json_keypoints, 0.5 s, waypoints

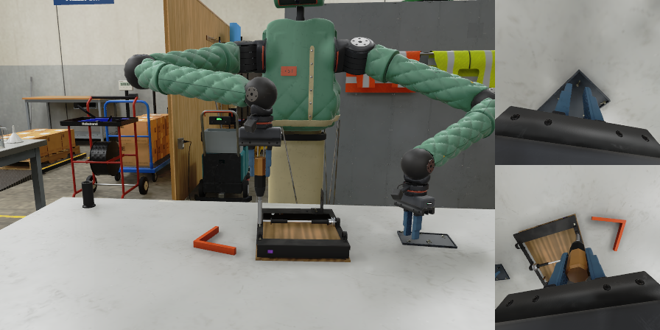R 813 -113 227, 2 0 -100, 0 -100 0, 31. L 720 326 29, 1 0 -100, -89 -45 -1, 22. Camera 1870 -37 475, -97 -10 -21, -10 99 0
{"right": {"points": [810.3, -113.2, 347.0, 813.2, -87.7, 227.1, 813.3, -138.6, 227.1]}, "left": {"points": [718.6, 326.1, 149.5, 700.8, 316.8, 29.3, 738.3, 335.7, 29.7]}}

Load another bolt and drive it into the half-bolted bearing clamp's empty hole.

{"right": {"points": [810.2, -112.0, 331.7, 813.1, -91.6, 211.7, 813.2, -132.4, 211.7]}, "left": {"points": [718.4, 326.3, 149.6, 700.7, 317.0, 29.4, 738.1, 335.9, 29.7]}}
